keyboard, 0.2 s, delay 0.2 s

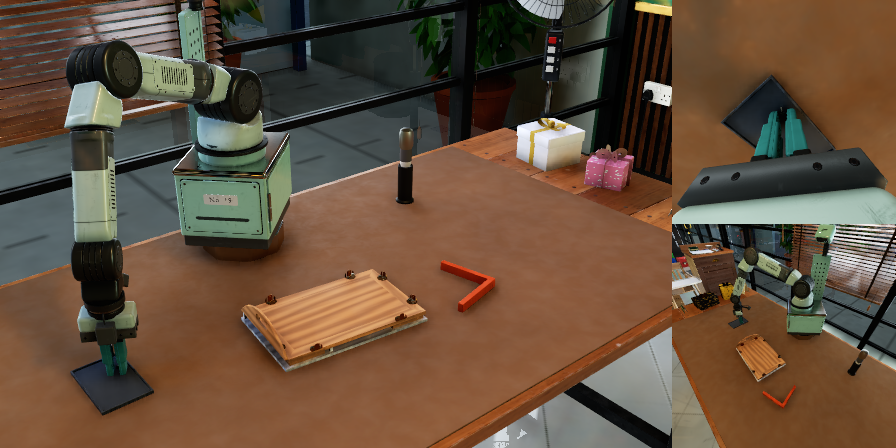R -419 859 1151, 0 100 0, 99 0 14, 11. Camera 875, -1 45 89, 100 2 0

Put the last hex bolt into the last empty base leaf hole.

> d1 w1 x8
